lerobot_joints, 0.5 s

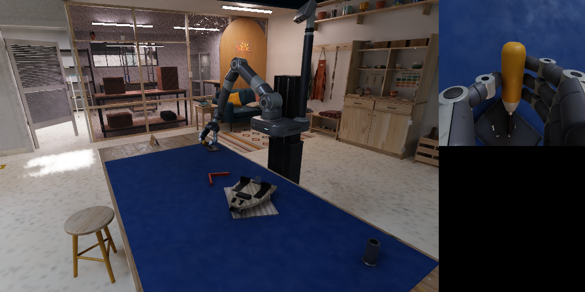R joints 85 48 10 112 41 42 -81, 328 -421 88, 55 18 -81, 54 -83 18, 28, tips 0 -26 175, 30 25 177, 0 25 178, -30 25 178. Torso joints 812. Base. Camera 1134 1188 690, -47 -82 -33, -86 50 -2
{"j1.pos": 85.1, "j2.pos": 48.3, "j3.pos": 10.4, "j4.pos": 112.2, "j5.pos": 40.8, "j6.pos": 41.9, "j7.pos": -81.4, "grip.pos": 18, "thumb_x.pos": 0.0, "thumb_y.pos": -26.2, "thumb_z.pos": 174.7, "index_x.pos": 30.3, "index_y.pos": 25.2, "index_z.pos": 177.2, "middle_x.pos": 0.0, "middle_y.pos": 25.2, "middle_z.pos": 177.7, "ring_x.pos": -30.3, "ring_y.pos": 25.3, "ring_z.pos": 177.8, "t1.pos": 812.2, "forward.pos": 0.0, "left.pos": 0.0, "turn_left.pos": 0.0}

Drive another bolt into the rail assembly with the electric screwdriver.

{"j1.pos": 86.0, "j2.pos": 48.9, "j3.pos": 9.0, "j4.pos": 109.8, "j5.pos": 38.0, "j6.pos": 44.8, "j7.pos": -81.4, "grip.pos": 9, "thumb_x.pos": 0.0, "thumb_y.pos": -2.5, "thumb_z.pos": 164.9, "index_x.pos": 30.3, "index_y.pos": 12.8, "index_z.pos": 173.7, "middle_x.pos": 0.0, "middle_y.pos": 13.2, "middle_z.pos": 174.5, "ring_x.pos": -30.3, "ring_y.pos": 14.0, "ring_z.pos": 174.7, "t1.pos": 812.2, "forward.pos": 0.0, "left.pos": 0.0, "turn_left.pos": 0.0}
